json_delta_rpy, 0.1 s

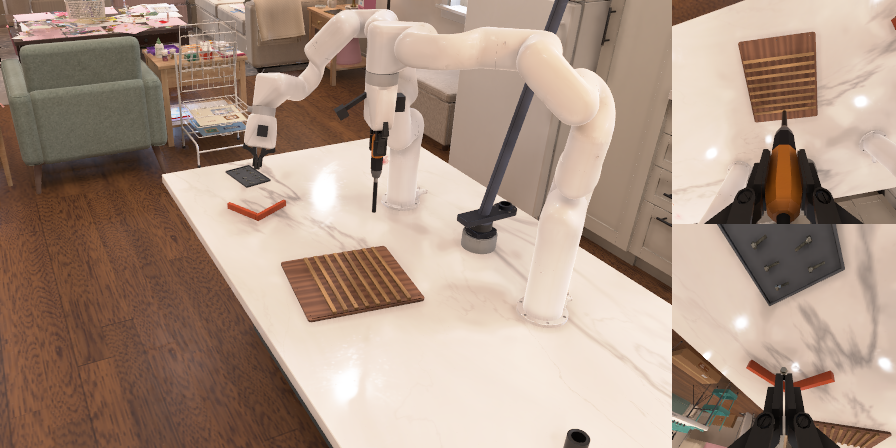R 455 -587 872, 28 29 -92, -93 33 -18, 2. L 370 10 1146, 0 0 -100, -26 -96 -1, 27. Camera 1141 1252 1740, -41 -77 -49, -89 46 2

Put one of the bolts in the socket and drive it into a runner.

{"right": {"position": {"x": -1.6, "y": 7.6, "z": 0.5}, "rotation": {"roll": -0.3, "pitch": -1.2, "yaw": 2.6}, "grip": 0.01}, "left": {"grip": 0.01}}
